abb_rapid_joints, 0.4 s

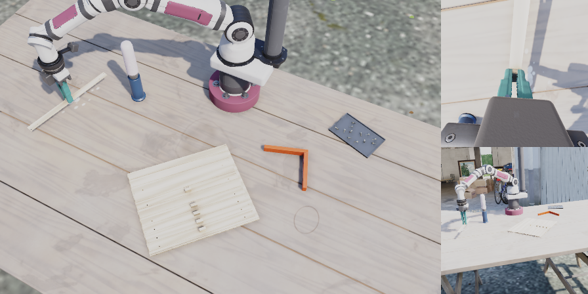R joints 54 58 62 -20 71 -60, 309 -429 67, -1 -1 -100, -23 -97 1, 7. Camera 862 392 1091, -49 -25 -83, -46 89 0
MoveAbsJ [53.9,58.0,61.8,-20.0,70.6,-59.6], vmax, fine, tool0;
g_MoveTo 6.7;

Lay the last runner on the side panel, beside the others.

MoveAbsJ [44.3,52.2,73.0,-17.1,64.5,-43.2], vmax, fine, tool0;
g_MoveTo 0.0;
